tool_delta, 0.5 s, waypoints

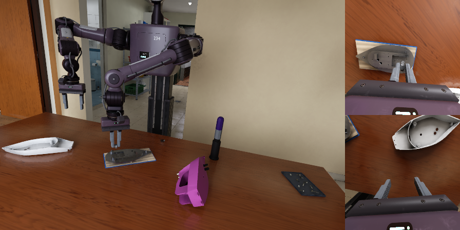R -479 321 948, 0 100 0, -100 0 -9, 65. L -213 410 752, 0 100 0, -91 0 -41, 14. Base. Camera 493, 3 32 95, 100 -8 0

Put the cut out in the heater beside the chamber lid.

R500500500 L490514531499500503486 B500500500
